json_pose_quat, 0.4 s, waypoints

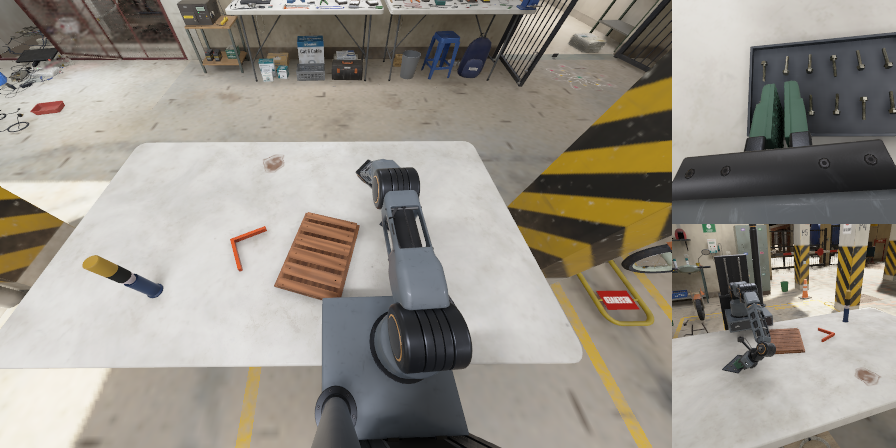R 553 -106 26, -48 -69 -55, -82 57 0, 6. Base. Camera 10 164 733, 55 -2 -83, -3 -100 0
{"arm": {"position": [0.553, -0.106, 0.026], "rotation": [0.422, 0.408, -0.779, 0.222], "gripper": 0.006}, "base": [0.000, 0.000, 0.000]}

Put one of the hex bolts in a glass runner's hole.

{"arm": {"position": [0.551, -0.104, 0.038], "rotation": [0.420, 0.411, -0.778, 0.223], "gripper": 0.000}}
